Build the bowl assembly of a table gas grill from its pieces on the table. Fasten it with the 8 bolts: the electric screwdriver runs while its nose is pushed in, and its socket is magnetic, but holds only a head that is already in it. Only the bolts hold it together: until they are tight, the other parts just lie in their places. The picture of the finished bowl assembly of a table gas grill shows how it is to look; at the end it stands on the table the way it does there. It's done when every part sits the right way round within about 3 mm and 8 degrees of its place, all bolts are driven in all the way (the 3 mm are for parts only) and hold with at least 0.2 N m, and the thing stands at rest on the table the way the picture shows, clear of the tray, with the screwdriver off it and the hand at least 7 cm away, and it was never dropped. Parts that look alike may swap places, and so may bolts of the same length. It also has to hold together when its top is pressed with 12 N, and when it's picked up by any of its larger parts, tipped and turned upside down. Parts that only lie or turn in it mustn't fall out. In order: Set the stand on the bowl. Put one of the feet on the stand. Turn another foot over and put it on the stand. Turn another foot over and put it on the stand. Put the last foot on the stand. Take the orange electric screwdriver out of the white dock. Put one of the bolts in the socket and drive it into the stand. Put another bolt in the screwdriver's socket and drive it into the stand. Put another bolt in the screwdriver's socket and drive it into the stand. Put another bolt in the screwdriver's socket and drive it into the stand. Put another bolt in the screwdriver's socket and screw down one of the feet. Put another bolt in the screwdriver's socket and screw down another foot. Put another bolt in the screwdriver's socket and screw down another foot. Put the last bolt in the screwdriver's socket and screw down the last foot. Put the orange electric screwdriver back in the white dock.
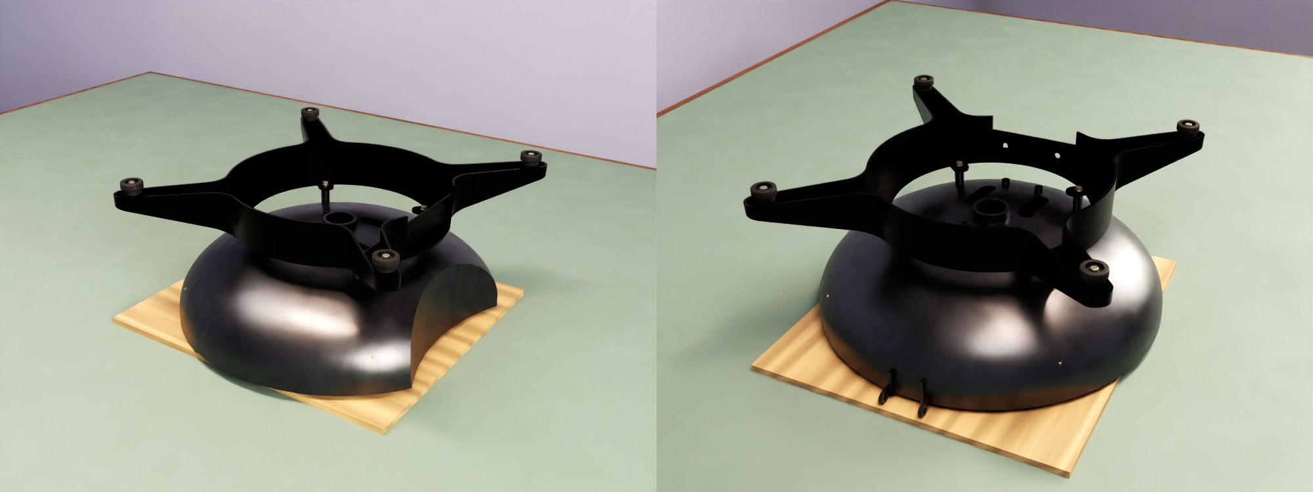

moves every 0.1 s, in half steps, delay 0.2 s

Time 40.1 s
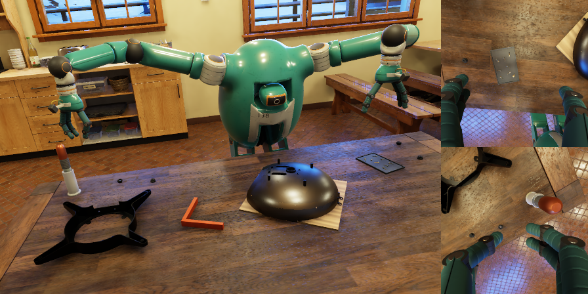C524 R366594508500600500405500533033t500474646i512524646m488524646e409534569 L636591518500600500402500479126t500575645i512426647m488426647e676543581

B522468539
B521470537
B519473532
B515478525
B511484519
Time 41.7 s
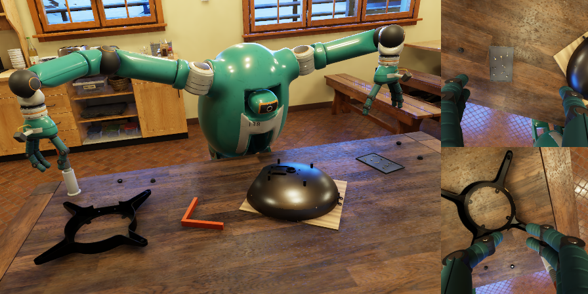C524 R372594452500600500401500513033t500474646i512524646m488524646e401534520 L633591517500600500408500460126t500575645i512426647m488426647e660543586

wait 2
R500512500
R500530500
R499556498
R499576498
R500580500
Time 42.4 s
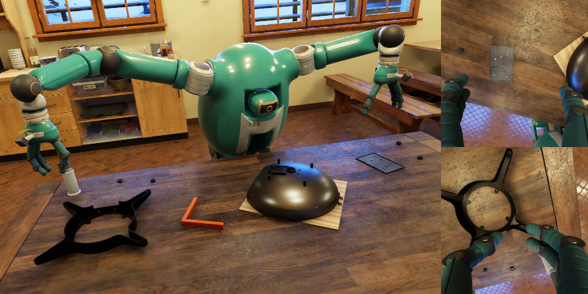C524 R371599452500600500401500513033t500474646i512524646m488524646e401535520 L633591516500600500408500460126t500575645i512426647m488426647e660543586

R500570500
R500550500
R500532500
R501518502
hold
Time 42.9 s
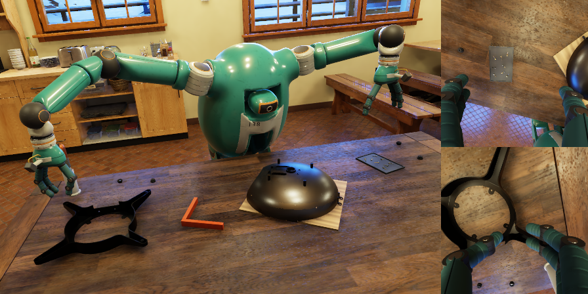C524 R371616452500600500401500513033t500474646i512524646m488524646e402537517 L633591516500600500408500460126t500575645i512426647m488426647e660543586

R498500501
hold
R500500500
hold
hold
hold
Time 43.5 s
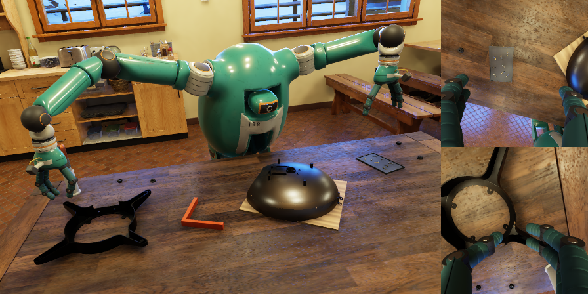C524 R371618452500600500401500513033t500474646i512524646m488524646e402537516 L633591516500600500408500460126t500575645i512426647m488426647e660543586

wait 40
R500508500
R498520501
R496536502
R496550502
R496558502
R497562503
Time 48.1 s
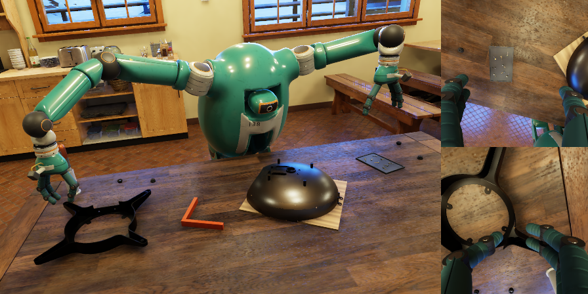C524 R371623452500600500401500513033t500474646i512524646m488524646e403538515 L633591516500600500408500460126t500575645i512426647m488426647e660543586

R499564503
R499560503
R498554501
R500546500
R502532499
